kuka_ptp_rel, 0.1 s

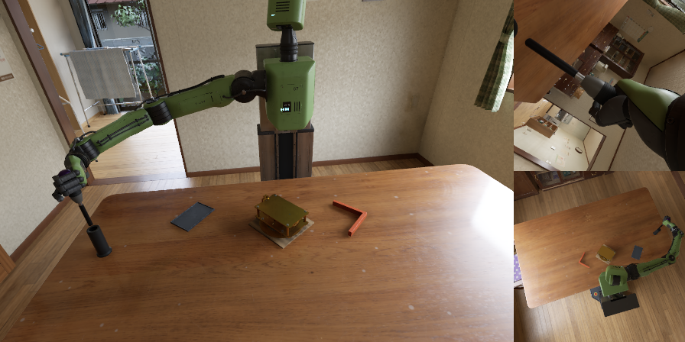R joints -5 79 49 52 -12, 502 -704 1050, 89 -45 -5, 45 89 -4, 0, tips 35 64 103, 20 37 68, 6 36 67, -9 33 61. Torso joints 661. Base. Camera 1103 -127 1440, -86 -1 -51, 2 100 -6

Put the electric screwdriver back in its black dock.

PTP_REL {A1 -0.08, A2 -1.21, A3 -0.81, A4 0.31, A5 -1.77}
SET_torso({t1 7.2})
